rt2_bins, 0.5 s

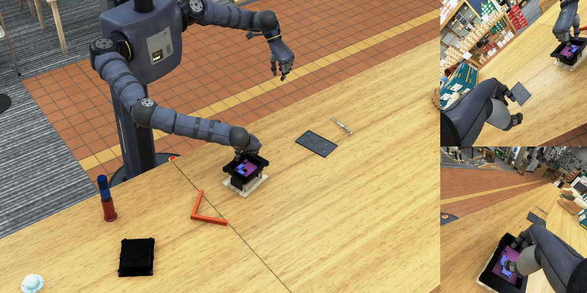R 587 -72 127, -20 0 -98, -5 100 1, 17, tips 15 24 125, 15 69 126, 6 43 72, -10 40 65, -21 40 58. L 499 268 261, 1 0 -100, -97 25 0, 16, tips 15 -25 125, 15 -69 125, 7 -44 74, -10 -40 66, -21 -39 59. Base. Camera 1418 -1171 1415, -48 56 -67, 76 64 -1

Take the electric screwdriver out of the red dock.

0 128 128 135 128 128 128 210 128 128 128 128 128 128 128 128 129 128 128 129 128 127 129 128 128 128 128 128 128 212 128 128 128 128 128 128 128 128 128 128 128 128 128 128 128 128 128 128
